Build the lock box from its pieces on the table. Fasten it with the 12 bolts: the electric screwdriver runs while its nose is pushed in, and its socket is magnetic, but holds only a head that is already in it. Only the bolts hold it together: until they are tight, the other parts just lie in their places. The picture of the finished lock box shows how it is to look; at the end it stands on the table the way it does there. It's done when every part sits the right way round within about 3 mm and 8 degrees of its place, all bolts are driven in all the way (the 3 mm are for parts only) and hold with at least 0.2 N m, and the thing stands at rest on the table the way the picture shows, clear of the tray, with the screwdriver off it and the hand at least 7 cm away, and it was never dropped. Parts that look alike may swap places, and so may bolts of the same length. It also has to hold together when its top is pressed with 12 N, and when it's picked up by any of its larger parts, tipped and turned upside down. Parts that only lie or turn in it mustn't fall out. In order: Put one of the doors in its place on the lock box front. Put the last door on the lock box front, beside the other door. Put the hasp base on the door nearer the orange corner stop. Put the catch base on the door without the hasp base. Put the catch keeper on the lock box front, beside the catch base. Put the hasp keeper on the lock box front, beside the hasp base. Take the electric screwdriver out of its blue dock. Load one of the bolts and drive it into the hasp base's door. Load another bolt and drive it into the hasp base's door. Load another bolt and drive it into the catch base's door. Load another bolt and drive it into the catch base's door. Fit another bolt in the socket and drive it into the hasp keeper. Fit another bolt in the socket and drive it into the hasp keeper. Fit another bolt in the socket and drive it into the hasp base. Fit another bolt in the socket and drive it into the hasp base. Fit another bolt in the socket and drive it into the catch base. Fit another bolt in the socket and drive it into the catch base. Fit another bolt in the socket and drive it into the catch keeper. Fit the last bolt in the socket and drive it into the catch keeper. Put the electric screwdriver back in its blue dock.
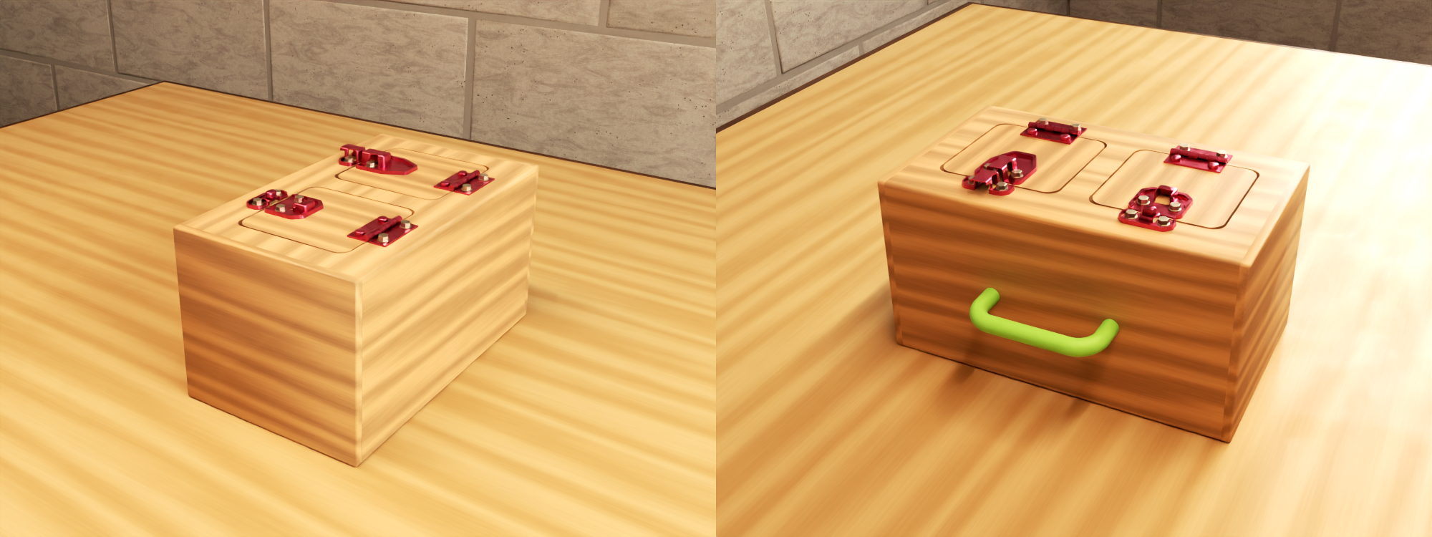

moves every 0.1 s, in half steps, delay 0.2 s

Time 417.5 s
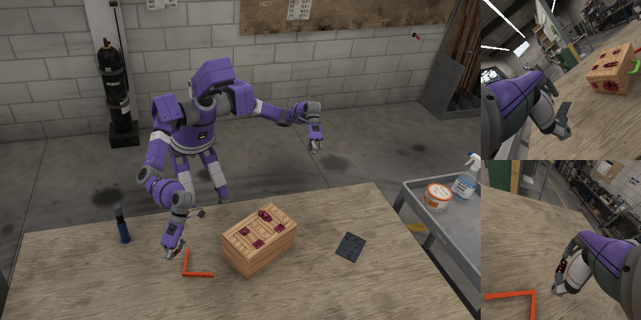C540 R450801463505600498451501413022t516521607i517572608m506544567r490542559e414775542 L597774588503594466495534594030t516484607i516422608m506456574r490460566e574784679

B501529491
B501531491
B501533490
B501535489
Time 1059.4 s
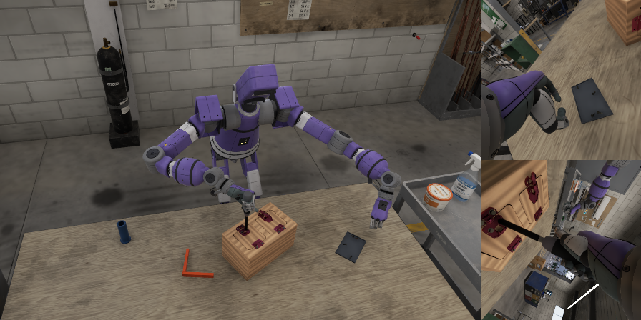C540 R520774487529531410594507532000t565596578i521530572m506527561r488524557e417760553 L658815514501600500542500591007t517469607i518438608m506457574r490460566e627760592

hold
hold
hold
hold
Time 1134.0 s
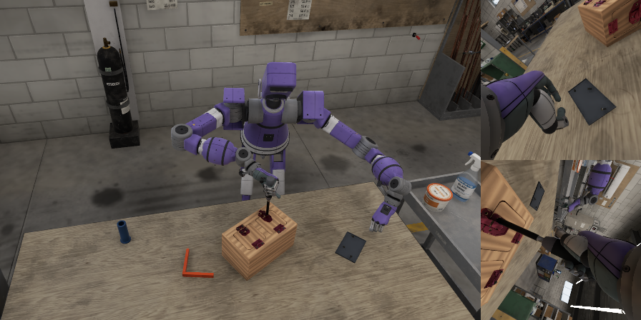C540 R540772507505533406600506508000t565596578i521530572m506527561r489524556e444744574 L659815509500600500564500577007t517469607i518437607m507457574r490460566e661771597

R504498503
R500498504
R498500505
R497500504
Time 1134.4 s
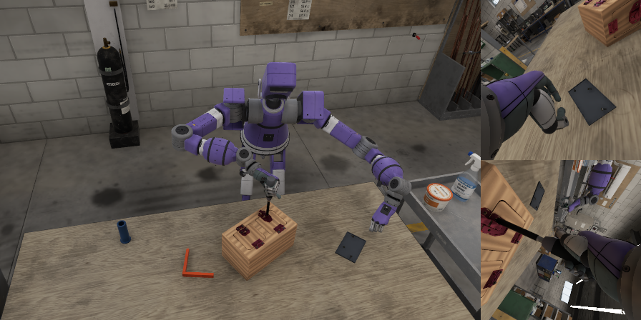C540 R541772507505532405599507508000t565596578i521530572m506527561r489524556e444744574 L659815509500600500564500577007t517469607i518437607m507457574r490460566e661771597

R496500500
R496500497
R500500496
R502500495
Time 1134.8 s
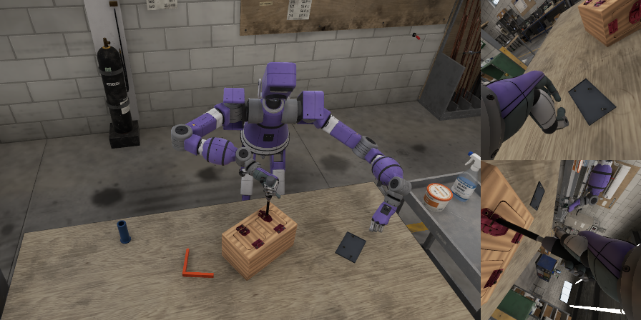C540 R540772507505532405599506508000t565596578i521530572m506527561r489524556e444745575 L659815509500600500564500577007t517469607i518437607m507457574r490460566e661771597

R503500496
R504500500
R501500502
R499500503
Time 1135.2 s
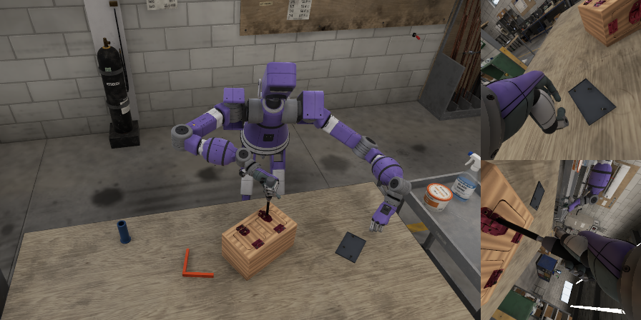C540 R540772507505533406599507508000t565596578i521530572m506527561r489524556e445745574 L659815509500600500564500577007t517469607i518437607m507457574r490460566e661771597

hold
hold
hold
hold
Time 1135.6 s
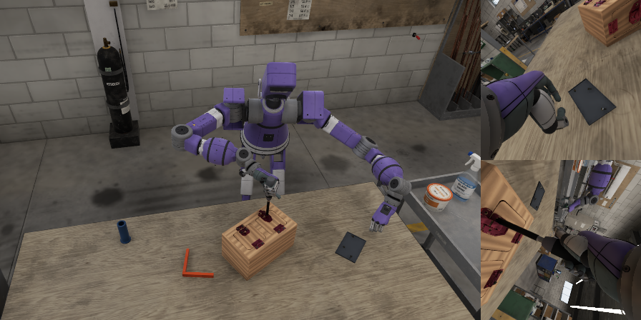C540 R540772507505532406599507508000t565596578i521530572m506527561r489524556e444745574 L659815509500600500564500577007t517469607i518437607m507457574r490460566e661771597

Re502600510
hold
hold
hold
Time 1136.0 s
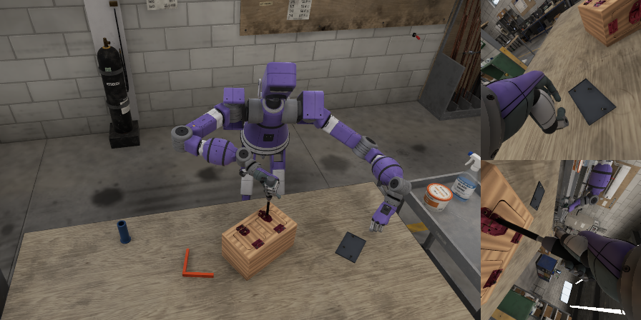C540 R541772507505533406599506508000t565596578i521530572m506527561r489524556e445756575 L659815509500600500564500577007t517469607i518437607m507457574r490460566e661771597

hold
hold
hold
hold
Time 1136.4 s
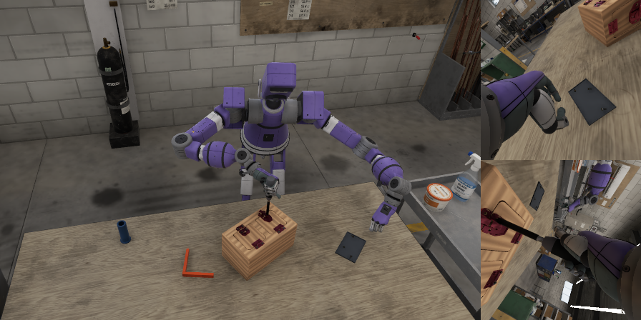C540 R540772507505533406600506508000t565596578i521530572m506527561r489524556e445757575 L659815509500600500564500577007t517469607i518437607m507457574r490460566e661771597

hold
hold
hold
R500502500
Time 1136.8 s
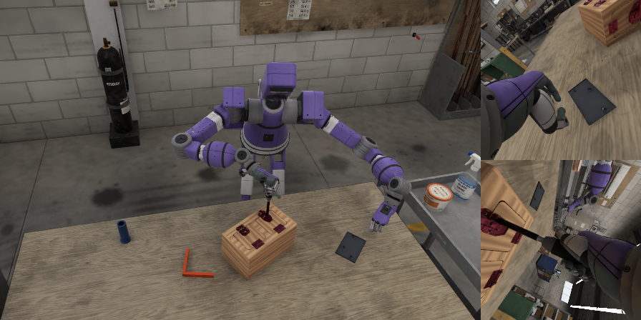C540 R540772507505533406600506508000t565596578i521530572m506527561r489524556e445757575 L659815509500600500564500577007t517469607i518437607m507457574r490460566e661771597

R500504500
R500506500498500501500
R500506500
R500506500
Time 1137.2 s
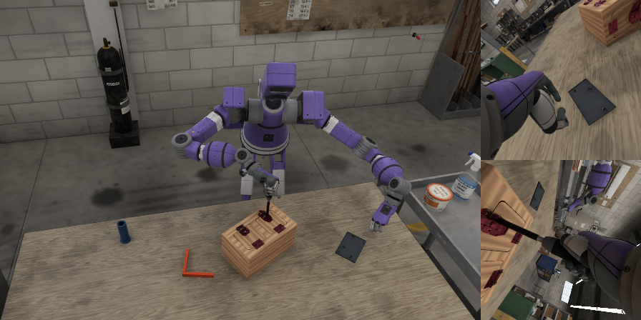C540 R540772507505533406600506508000t565596578i521530572m506527561r489524556e445757575 L659815509500600500564500577007t517469607i518437607m507457574r490460566e661771597

hold
R499508498
R499508498497500499500
hold
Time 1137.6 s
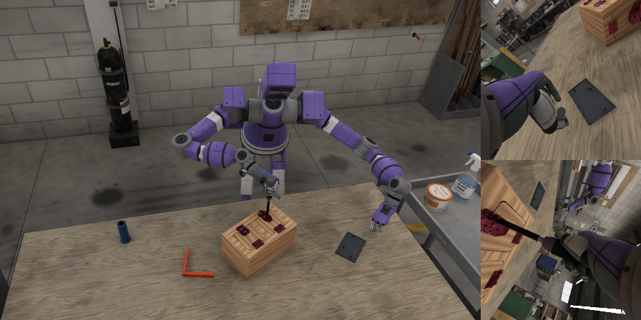C540 R540772507505532406599507508000t565596578i521530572m506527561r488524556e445758575 L659815509500600500564500577007t517469607i518437607m507457574r490460566e661771597

R500506500
hold
R500508500
hold
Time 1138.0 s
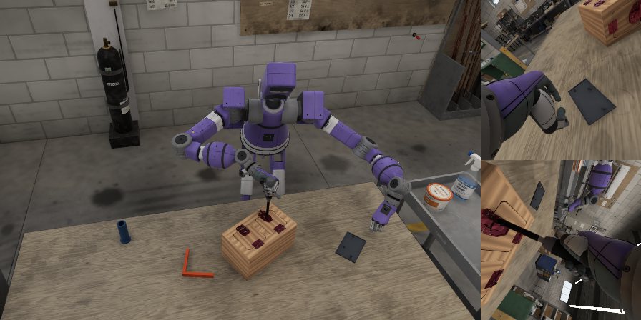C540 R540773507505532405600506508000t565596578i521530572m506527561r488524556e445758576 L659815509500600500564500577007t517469607i518437607m507457574r490460566e661771597

hold
hold
R501508497
hold
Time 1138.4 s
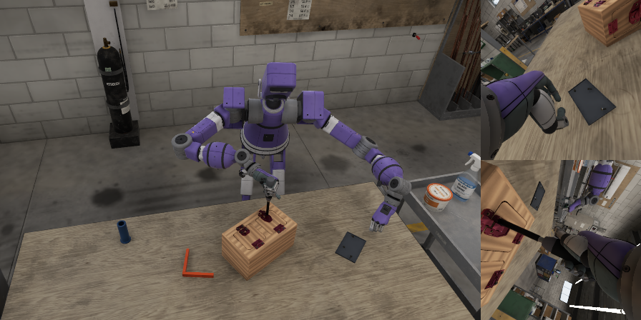C540 R540773507505532405600506508000t565596578i521530572m506527561r488524556e445758576 L659815509500600500564500577007t517469607i518437607m507457574r490460566e661771597

hold
hold
hold
R500508500
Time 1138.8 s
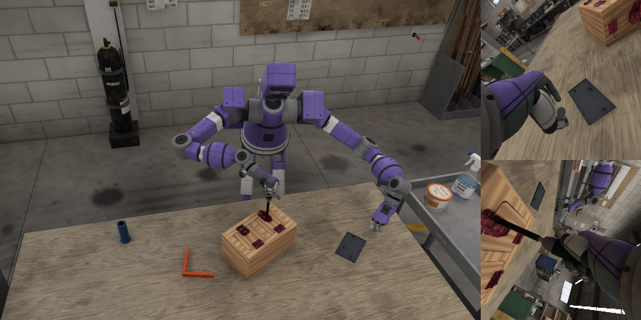C540 R540773507505532405599506508000t565596578i521530572m505527561r488524556e445758576 L659815509500600500564500577007t517469607i518437607m507457574r490460566e661771597

hold
hold
hold
hold
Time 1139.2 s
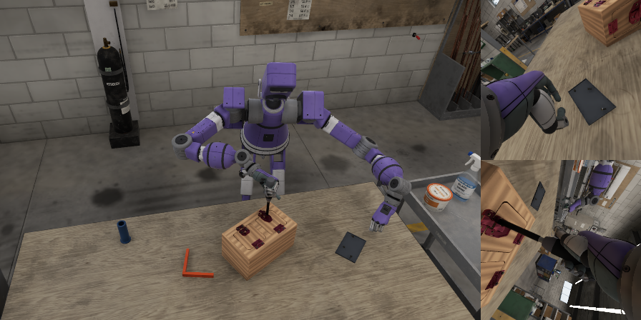C540 R540773507505532405599507508000t565596578i521530572m505527561r488524556e445758576 L659815509500600500564500577007t517469607i518437607m507457574r490460566e661771597

hold
R499508498
hold
hold
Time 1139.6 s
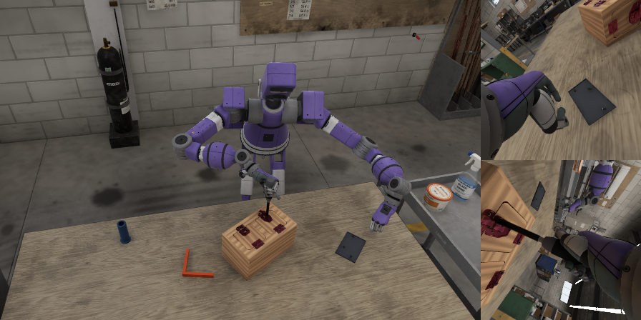C540 R540774507505532405599507508000t565596578i521530572m505527561r488524556e445759576 L659815509500600500564500577007t517469607i518437607m507457574r490460566e661771597

hold
hold
hold
R499508498498502501500
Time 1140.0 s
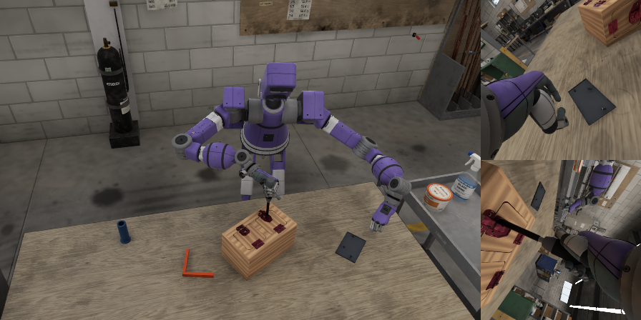C540 R540774507506532405599506508000t565596578i521530573m505528562r488524557e445759576 L659815509500600500564500577007t517469607i518437607m507457574r490460566e661771597

hold
hold
hold
hold
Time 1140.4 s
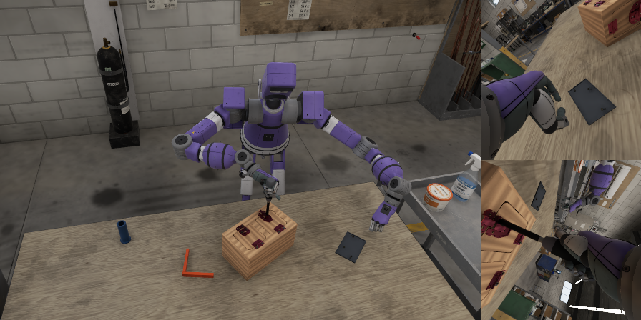C540 R540774507505532405599507508000t565596578i521530573m505527561r488524557e445759576 L659815509500600500564500577007t517469607i518437607m507457574r490460566e661771597

Re519592518
hold
hold
hold
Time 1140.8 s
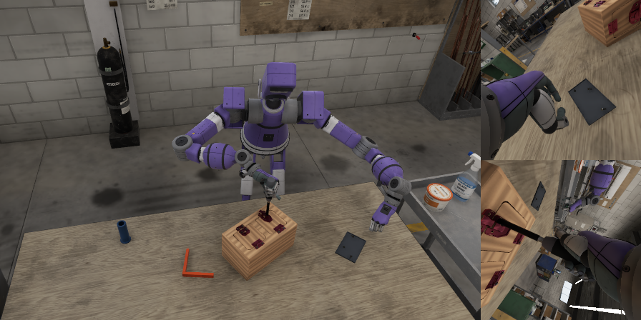C540 R540774507505532406599507508000t565596578i521530572m505527561r488524556e447769577 L659815509500600500564500577007t517469607i518437607m507457574r490460566e661771597

hold
hold
hold
hold
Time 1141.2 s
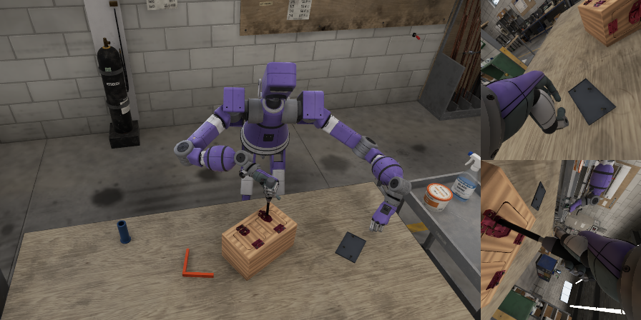C540 R540774507505532405599507507000t565596578i521530572m505527561r488524556e447769577 L659815509500600500564500577007t517469607i518437607m507457574r490460566e661771597

hold
hold
hold
hold
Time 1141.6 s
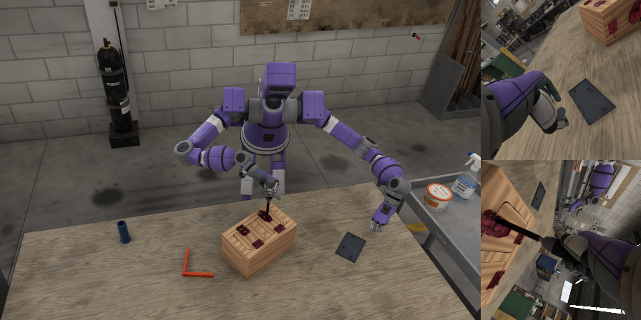C540 R540774507505532405600507507000t565596578i521530572m505527561r488524556e447769577 L659815509500600500564500577007t517469607i518437607m507457574r490460566e661771597

hold
hold
hold
hold
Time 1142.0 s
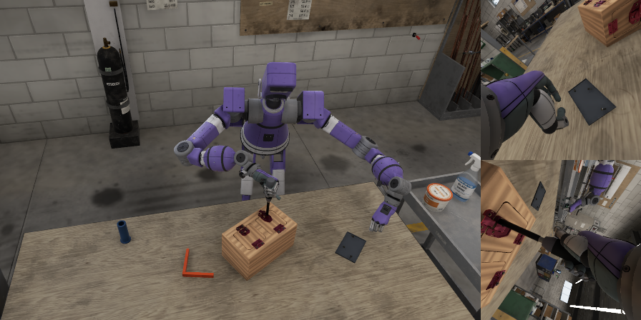C540 R540774507505532405600507507000t565596578i521530572m505527561r488524556e447769577 L659815509500600500564500577007t517469607i518437607m507457574r490460566e661771597

hold
hold
hold
hold
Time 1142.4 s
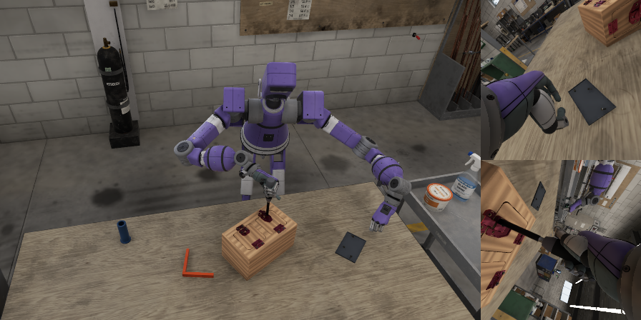C540 R540774507505532405600507507000t565596578i521530572m505527561r488524556e447769577 L659815509500600500564500577007t517469607i518437607m507457574r490460566e661771597

hold
hold
hold
hold
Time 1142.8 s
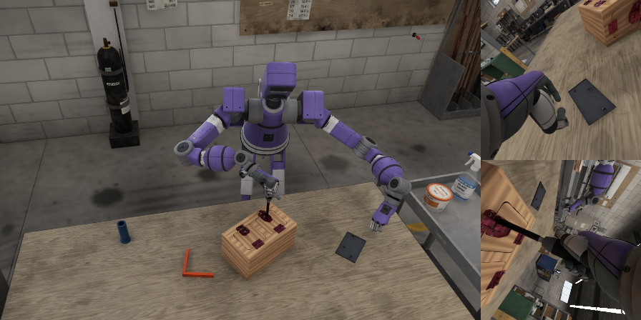C540 R540774507505532405600507507000t565596578i521530572m505527561r488524556e447769577 L659815509500600500564500577007t517469607i518437607m507457574r490460566e661771597

hold
hold
hold
hold
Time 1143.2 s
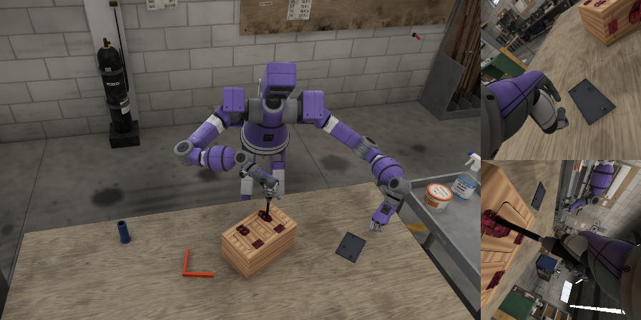C540 R540774507505532405600507507000t565596578i521530572m505527561r488524556e447769577 L659815509500600500564500577007t517469607i518437607m507457574r490460566e661771597

hold
hold
hold
hold
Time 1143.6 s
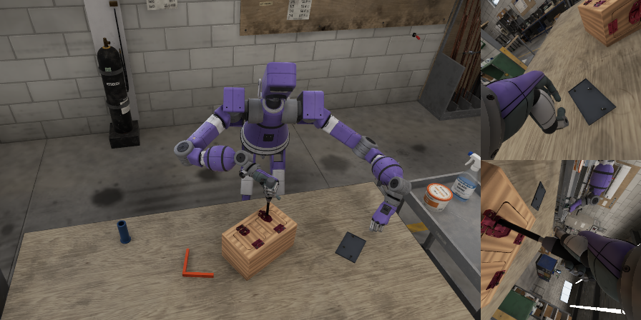C540 R540774507505532405600507507000t565596578i521530572m505527561r488524556e447769577 L659815509500600500564500577007t517469607i518437607m507457574r490460566e661771597

hold
hold
hold
hold
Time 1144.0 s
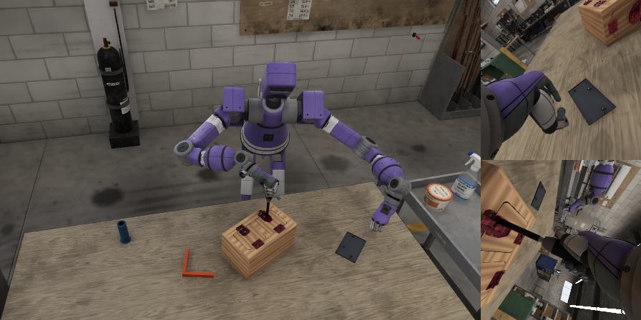C540 R540774507505532405600507507000t565596578i521530572m505527561r488524556e447769577 L659815509500600500564500577007t517469607i518437607m507457574r490460566e661771597

hold
hold
hold
hold
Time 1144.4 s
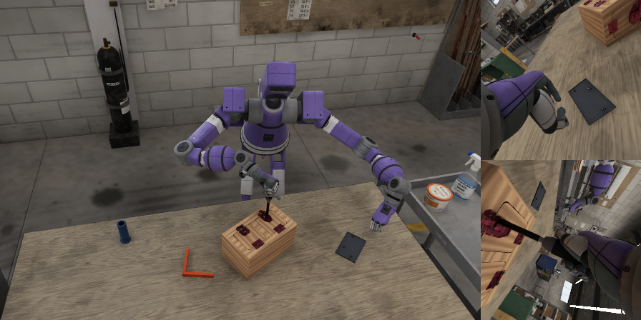C540 R540774507505532405600507507000t565596578i521530572m505527561r488524556e447769577 L659815509500600500564500577007t517469607i518437607m507457574r490460566e661771597

hold
hold
hold
hold
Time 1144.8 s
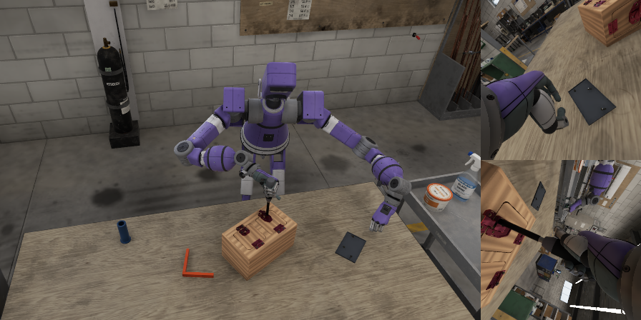C540 R540774507505532405600507507000t565596578i521530572m505527561r488524556e447769577 L659815509500600500564500577007t517469607i518437607m507457574r490460566e661771597

hold
hold
hold
hold
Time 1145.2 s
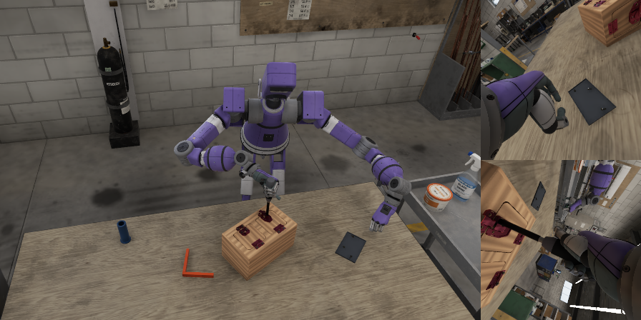C540 R540774507505532405600507507000t565596578i521530572m505527561r488524556e447769577 L659815509500600500564500577007t517469607i518437607m507457574r490460566e661771597

hold
hold
hold
hold
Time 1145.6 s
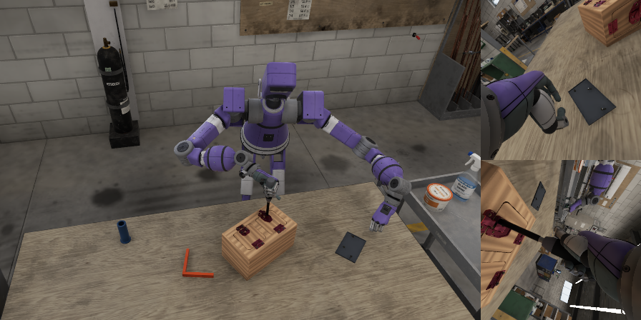C540 R540774507505532405600507507000t565596578i521530572m505527561r488524556e447769577 L659815509500600500564500577007t517469607i518437607m507457574r490460566e661771597

hold
hold
hold
hold
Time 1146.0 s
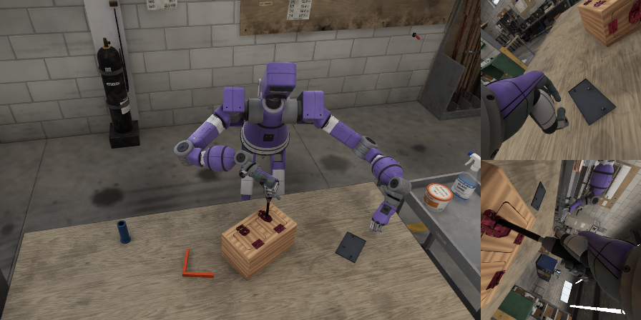C540 R540774507505532405600507507000t565596578i521530572m505527561r488524556e447769577 L659815509500600500564500577007t517469607i518437607m507457574r490460566e661771597

hold
R500502500m500503498
R500498500i500499495r501502495
R500492500500500500500r501502496
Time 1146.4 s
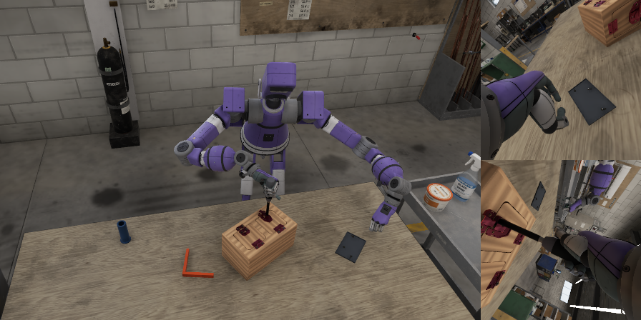C540 R540774507505532405600507507000t565596578i521530572m505527561r488524556e447769577 L659815509500600500564500577007t517469607i518437607m507457574r490460566e661771597

R500484500i500499496
R500472500m499502498
R501460502
R501466502r500502496
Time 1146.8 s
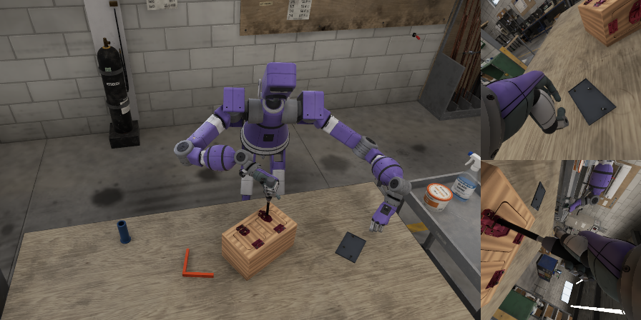C540 R540772507505532405600507507000t565596578i521530573m506527561r489524557e447768577 L659815509500600500564500577007t517469607i518437607m507457574r490460566e661771597

R501476502
R500486500i501500496
hold
hold
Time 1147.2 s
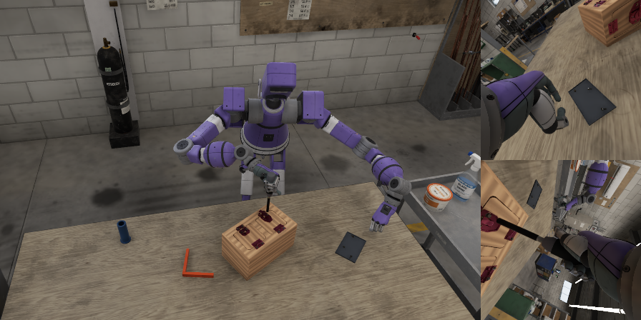C540 R540765507505532405599507507000t565596578i521530573m506527562r489524557e447765575 L659815509500600500564500577007t517469607i518437607m507457574r490460566e661771597

Ri500500496
hold
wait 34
Le507488501
Le512474503
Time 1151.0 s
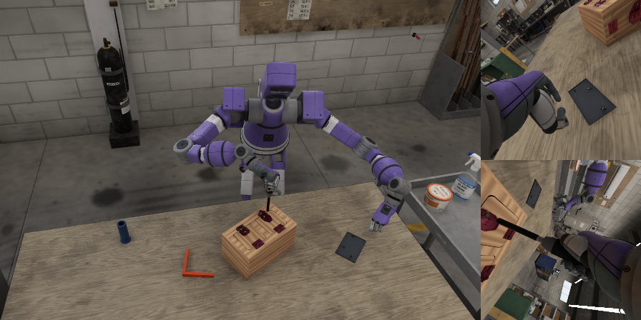C540 R540765507505532405599507507000t565596578i521530573m506527562r489524557e448765575 L659815509500600500564500577007t517469607i518437607m507457574r490460566e661771597

Le513468505
Le512470503
Le510472502
Le509472500
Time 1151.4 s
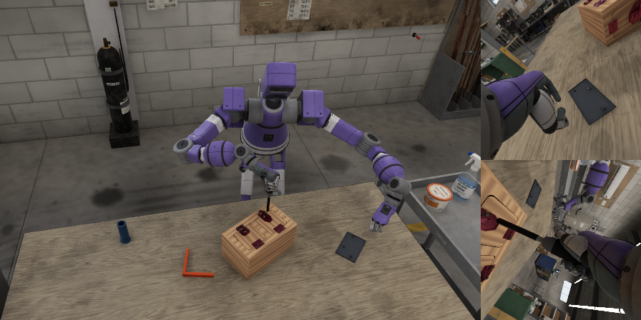C540 R540765507505532405599507507000t565596578i521530573m506527562r489524557e448765575 L659815509500600500564499577007t517469607i518437607m507457574r490460566e663765597

Le509472500
Le506474499
Le504474498
Le504474498
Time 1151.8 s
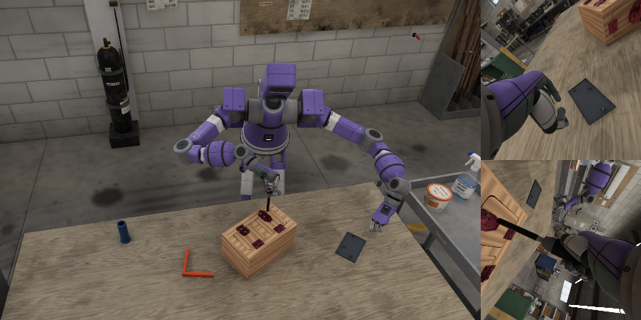C540 R540765507505532405599507507000t565596578i521530573m506527562r489524557e448765575 L659815509500600501564499577007t517469607i518437607m507457574r490460566e665759597

Le503476496
hold
hold
hold
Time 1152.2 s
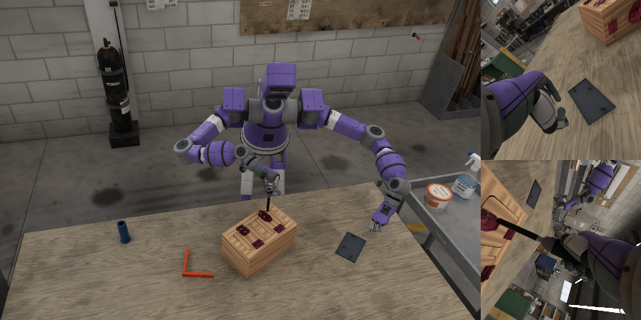C540 R540765507505531405599507507000t565596578i521530573m506527562r489524557e448765575 L659815509500600500564500577007t517469607i518437607m507457574r490460566e665754597

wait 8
R501498502
R501496502 L497500499500496500500
R498492501 L495502498500492500500
R491486500502502499500 L490504498501484502500
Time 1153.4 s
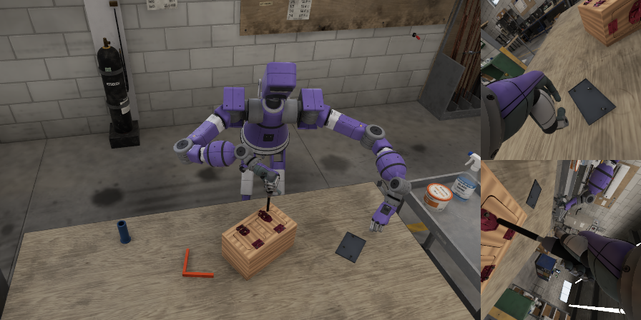C540 R540765507505532405599507507000t565596578i521530573m506527562r489524557e448765575 L658815509500600500563500577007t517469607i518437607m507457574r490460566e665754597

R481480498502506499500 L486508498501478502500
R470476496503510501500 L483510497501472502500
R456472496501512502500 L480512496502466504500
R442470494500516500500 L477510493502464504500
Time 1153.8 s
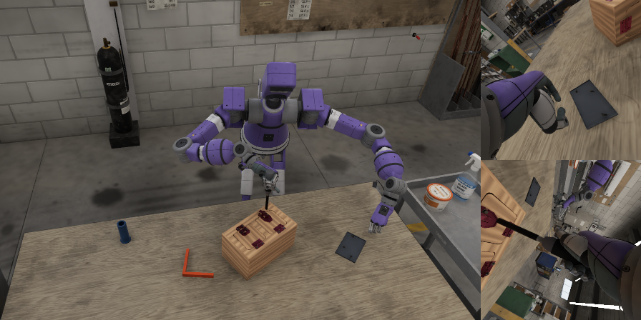C540 R536761507501532405600507503000t565596578i521530573m506527562r489524557e446762576 L656817508499600501550499586007t517469607i518437607m507457574r490460566e667754599

R435472493502520499500 L474510492500462504500
R444478493502518499500 L477510493500462504500
R453480493502514499500 L478512495500462504500e502490499
R464486495503510501500 L478512495500462504500
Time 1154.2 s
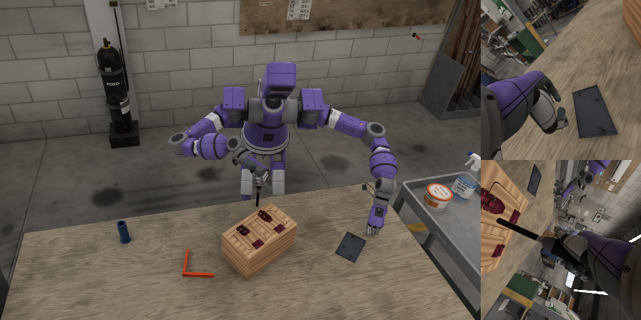C540 R523756505489532406599506491000t565596578i521530573m506527562r489524557e441759580 L650819507496600501525500597007t517469607i518437607m507457574r490460566e667754601

R477490498501508502500 L478510495500462504500
R488496499 L477512493500462504500
L477512493500462504500
R500500500502500499500 L477512493500464504500
